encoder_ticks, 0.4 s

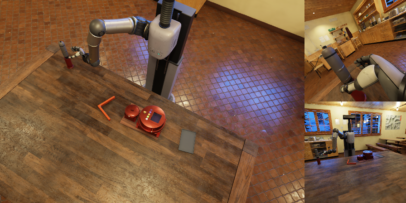R joints 116 23 -21 111 -112 -69 -98, 333 -540 144, 49 -84 -23, -86 -51 0, 70, tips 13 -2 105, 18 81 105, 4 81 106, -10 81 103. Torso joints 760. Base. Camera 973 336 1168, -50 -17 -85, -48 87 10
3365,2306,1811,3306,777,1259,938,70,13,-2,105,18,81,105,4,81,106,-10,81,103,760,0,0,2048

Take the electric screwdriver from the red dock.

3357,2341,1787,3199,774,1321,862,70,13,-2,105,18,81,105,4,81,106,-11,81,103,760,0,0,2048
